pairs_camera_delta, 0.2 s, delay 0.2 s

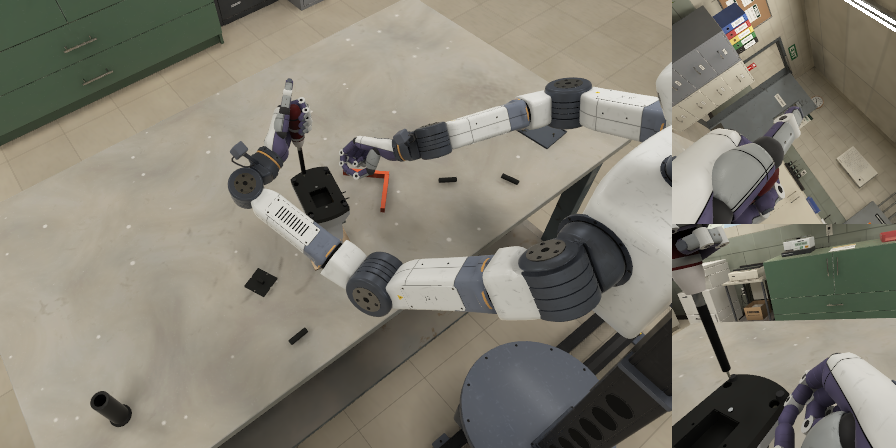R 22 -117 1252, -62 71 34, -61 -70 37, 0, tips 18 41 106, 19 52 107, 6 44 68, -10 42 60, -21 40 55. L -31 -235 1082, 93 -36 -5, 30 85 -43, 0, tips 68 -94 79, 22 -39 76, 5 -34 70, -11 -30 64, -29 -43 73. Base. Camera 1165, -6 -58 -81

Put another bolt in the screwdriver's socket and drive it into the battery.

R: position x=-5 y=+0 z=-2 rotation rx=+6.2 ry=+6.3 rz=-1.2 thumb thumb_x=+0 thumb_y=+1 thumb_z=+0 index index_x=+0 index_y=+0 index_z=-1 middle middle_x=+0 middle_y=+0 middle_z=+0 ring ring_x=+0 ring_y=+0 ring_z=-1 little little_x=+0 little_y=+0 little_z=+0 | L: position x=-20 y=+10 z=+10 rotation rx=-0.1 ry=-0.3 rz=+0.2 thumb thumb_x=-5 thumb_y=-2 thumb_z=+1 index index_x=+0 index_y=+0 index_z=-4 middle middle_x=+0 middle_y=-2 middle_z=-6 ring ring_x=+0 ring_y=-2 ring_z=-5 little little_x=+0 little_y=+0 little_z=-1 | base forward=+0 left=+0 turn_left=+0.0
